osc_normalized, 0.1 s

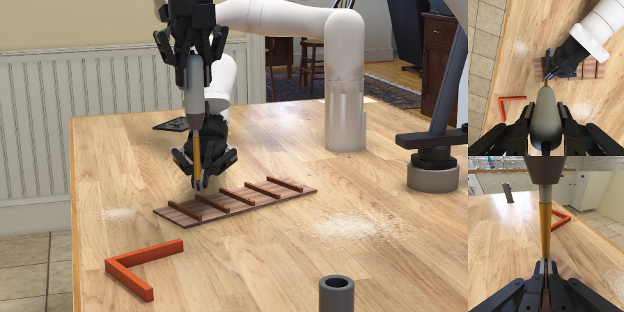R 475 23 70, 30 84 -44, 94 -34 0, 2. L 483 47 264, 0 -1 -100, -94 -34 0, 36. Camera 678 1230 450, -21 -94 -27, -97 22 -3

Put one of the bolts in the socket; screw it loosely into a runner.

[0.000, 0.000, 0.000, 0.000, 0.000, 0.000, 1.00, 0.000, -0.001, -0.003, 0.000, 0.000, 0.000, 0.40]
